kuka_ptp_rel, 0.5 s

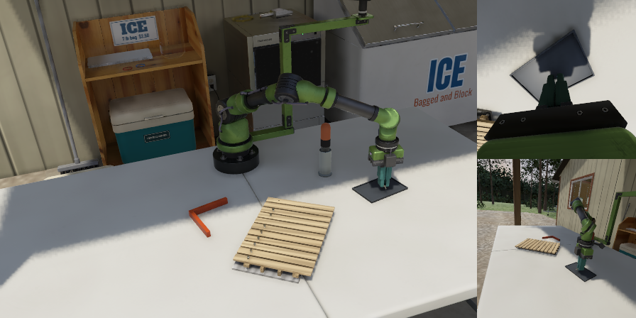R joints -20 60 49 73 -68 79 62, 362 388 792, 1 -1 -100, 20 98 0, 6. Camera 1477 -346 1622, -85 20 -49, 27 96 -8

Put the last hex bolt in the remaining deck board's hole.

PTP_REL {A1 13.85, A2 -1.80, A3 6.10, A4 4.15, A5 6.34, A6 19.77, A7 -38.47}
GRIP(0.0)
